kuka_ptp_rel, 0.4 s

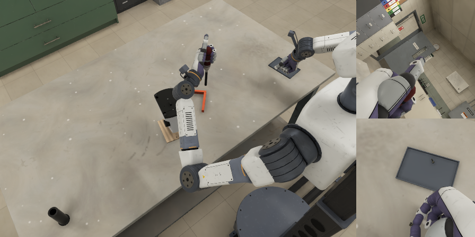R joints 67 74 -95 107 59 -49 146, 517 -363 85, 40 59 -70, 7 -78 -62, 0, tips 18 40 106, 19 53 107, 6 44 68, -10 42 60, -22 40 55. L joints 33 27 -24 102 113 -43 33, 534 22 421, -34 -93 16, -94 33 -11, 0, tips 68 -94 79, 22 -40 78, 5 -38 75, -11 -36 71, -29 -46 74. Torso joints 723. Base. Camera -69 624 1165, 49 -31 -81, -59 -80 -6

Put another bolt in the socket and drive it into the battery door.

R: PTP_REL {A1 -0.73, A2 2.04, A3 -1.92, A4 3.79, A5 0.30, A6 14.07, A7 -4.80}
R: GRIP(0.3)
L: PTP_REL {A1 -0.05, A2 -0.02, A3 0.00, A4 0.00, A5 0.00, A6 -0.01, A7 -0.06}
